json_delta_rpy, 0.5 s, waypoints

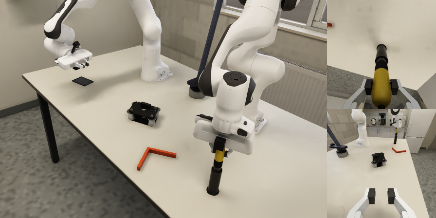R 528 -360 205, -26 94 -22, 96 27 0, 22. L 505 542 192, 0 0 -100, -37 93 0, 31. Camera 1165 944 818, -58 -62 -53, -74 67 4

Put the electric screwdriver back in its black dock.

{"right": {"position": {"x": -0.1, "y": -0.2, "z": 0.0}}, "left": {"position": {"x": 0.3, "y": 0.7, "z": -3.4}, "rotation": {"roll": 0.1, "pitch": 0.0, "yaw": 0.1}, "grip": 0.57}}
